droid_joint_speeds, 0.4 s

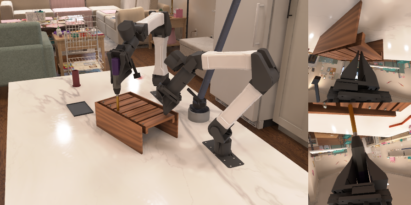R joints 44 0 96 24 91 1, 390 22 1000, 63 60 -50, -69 72 0, 30. L joints 55 -34 133 46 107 23, 220 130 885, 56 -28 -78, 45 89 0, 5. Camera 699 1231 1443, -33 -86 -40, -93 36 0

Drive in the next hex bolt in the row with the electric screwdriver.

[0.00, 0.00, 0.01, -0.01, 0.00, 0.00, 0.73, 0.00, 0.00, 0.00, 0.00, 0.00, 0.00, 0.93]
